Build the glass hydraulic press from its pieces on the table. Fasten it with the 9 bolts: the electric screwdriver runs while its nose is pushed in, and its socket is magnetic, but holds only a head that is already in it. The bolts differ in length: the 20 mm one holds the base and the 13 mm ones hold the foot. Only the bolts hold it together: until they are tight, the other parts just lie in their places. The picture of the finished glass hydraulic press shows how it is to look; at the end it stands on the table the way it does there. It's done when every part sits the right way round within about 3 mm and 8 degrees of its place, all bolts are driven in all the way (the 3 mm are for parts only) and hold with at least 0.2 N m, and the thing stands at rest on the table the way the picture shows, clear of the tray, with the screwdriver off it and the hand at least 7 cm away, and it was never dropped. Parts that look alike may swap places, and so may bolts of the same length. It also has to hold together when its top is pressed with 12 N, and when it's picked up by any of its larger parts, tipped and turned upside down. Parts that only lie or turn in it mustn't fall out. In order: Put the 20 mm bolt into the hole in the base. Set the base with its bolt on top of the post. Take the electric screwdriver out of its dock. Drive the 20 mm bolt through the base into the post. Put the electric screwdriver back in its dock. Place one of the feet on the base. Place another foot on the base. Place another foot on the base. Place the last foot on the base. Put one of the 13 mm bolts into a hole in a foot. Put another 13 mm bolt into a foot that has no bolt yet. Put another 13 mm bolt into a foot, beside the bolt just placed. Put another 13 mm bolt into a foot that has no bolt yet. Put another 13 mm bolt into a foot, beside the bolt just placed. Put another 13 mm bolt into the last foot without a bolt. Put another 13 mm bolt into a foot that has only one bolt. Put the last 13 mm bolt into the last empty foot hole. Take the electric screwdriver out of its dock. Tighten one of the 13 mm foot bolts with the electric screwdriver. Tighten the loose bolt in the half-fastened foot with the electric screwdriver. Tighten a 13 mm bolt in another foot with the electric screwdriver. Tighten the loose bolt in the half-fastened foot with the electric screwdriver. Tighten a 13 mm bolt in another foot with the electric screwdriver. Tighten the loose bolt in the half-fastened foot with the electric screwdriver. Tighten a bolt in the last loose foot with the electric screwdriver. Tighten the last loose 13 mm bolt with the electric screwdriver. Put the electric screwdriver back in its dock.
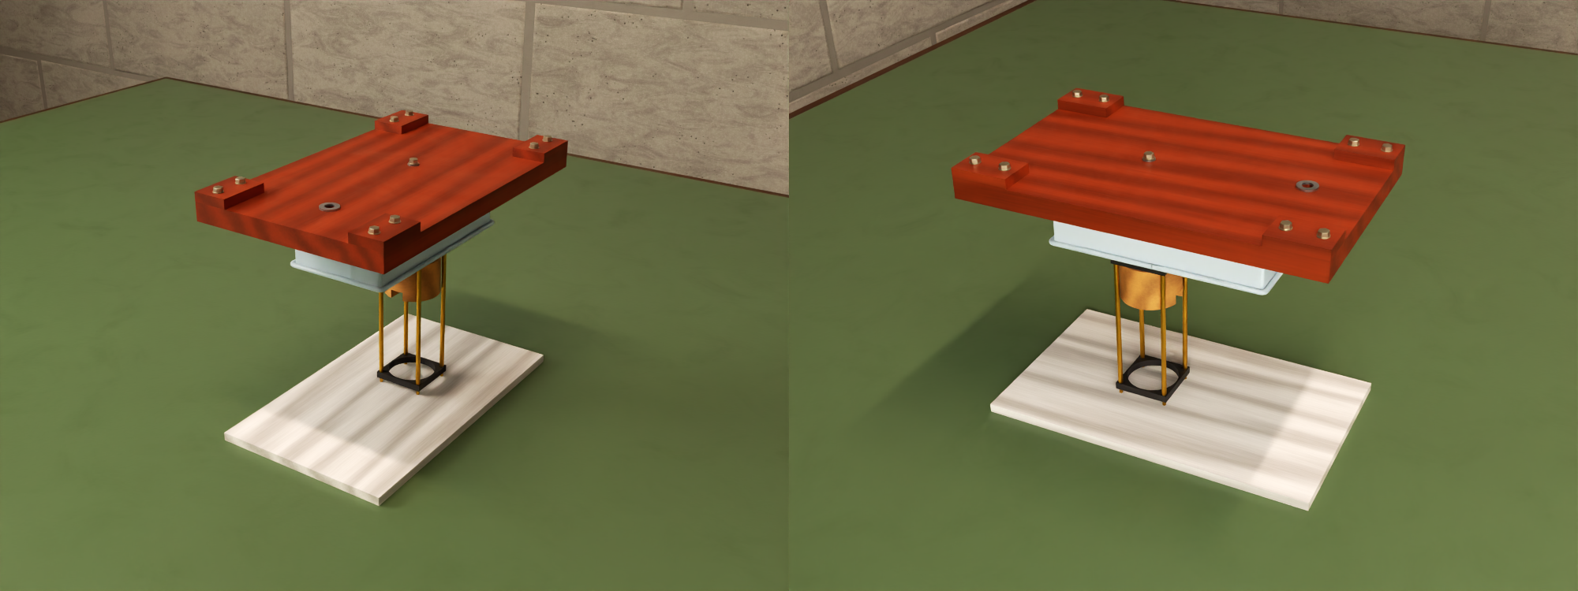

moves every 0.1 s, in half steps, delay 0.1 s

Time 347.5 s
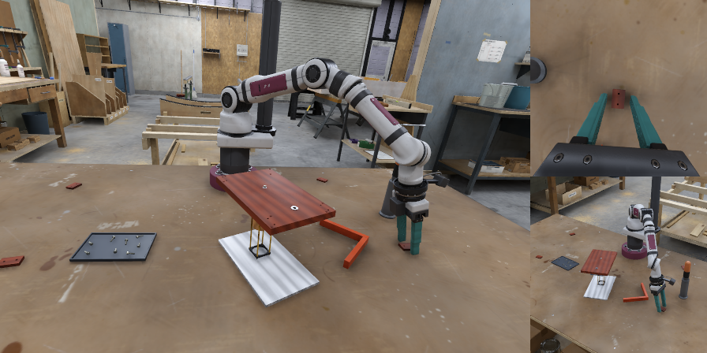C523 R596601392526597503513500401042

R500500500500500500460
R500500500500500500469
hold
hold
hold
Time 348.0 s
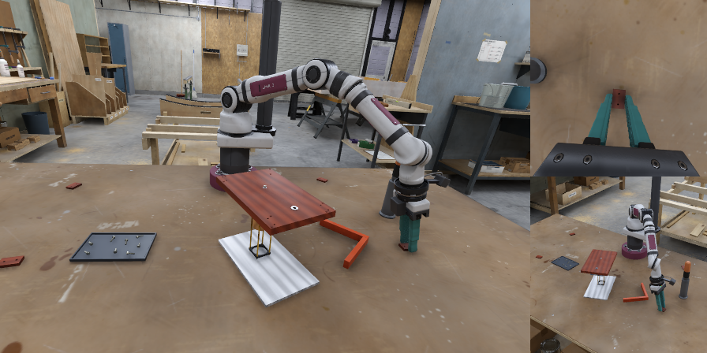C523 R597601392525597504513500401023

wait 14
R501496502
R498486501500502500500
R491470497500506500500
R480454489502510499500
R463440482502518499500
R446432475500528500500
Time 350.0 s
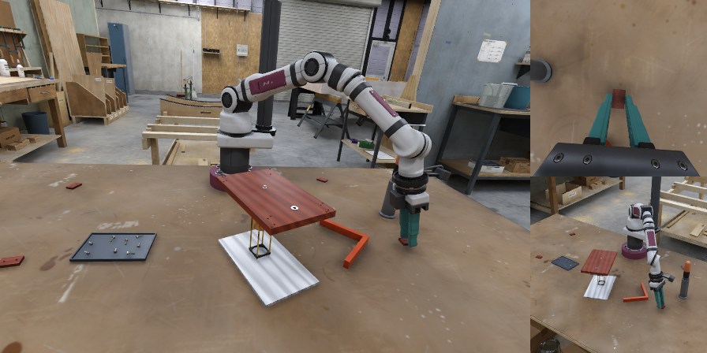C523 R595595391526597503509500400023

R432430468501534502500
R422430465501538502500
R417432462501542502500
R414434459501542502500
R416438459501542504500
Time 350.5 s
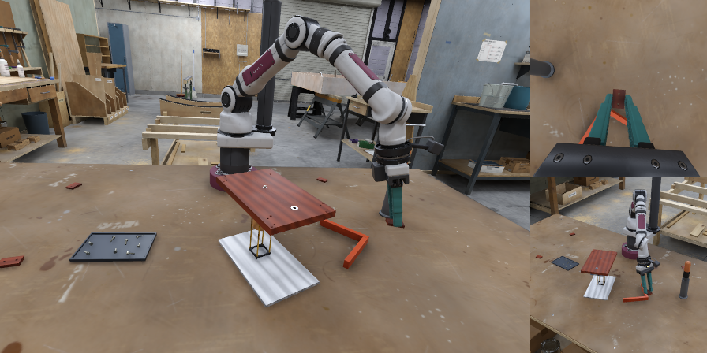C523 R577577383527596494478500402022

R416440457501544504500
R413446455501546502500
R411450454501546502500
R408452453499546502500
R406456453499546502500
